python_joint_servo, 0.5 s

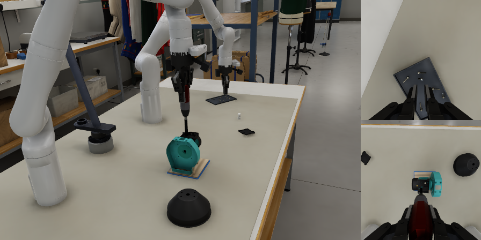R joints 34 26 -19 81 8 74 -52, 390 13 271, 0 0 -100, 2 -100 0, 30. L joints -59 40 -1 101 1 39 29, 310 723 56, 0 0 -100, 47 -88 0, 14. Camera 821 -890 605, -41 82 -39, 90 42 -6
right.servo_j([0.587, 0.455, -0.333, 1.419, 0.147, 1.294, -0.906])
right.gripper.move(0.030)
left.servo_j([-1.024, 0.695, -0.024, 1.767, 0.024, 0.681, 0.498])
left.gripper.move(0.014)

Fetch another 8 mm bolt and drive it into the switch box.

right.servo_j([0.587, 0.450, -0.333, 1.419, 0.147, 1.296, -0.907])
right.gripper.move(0.000)
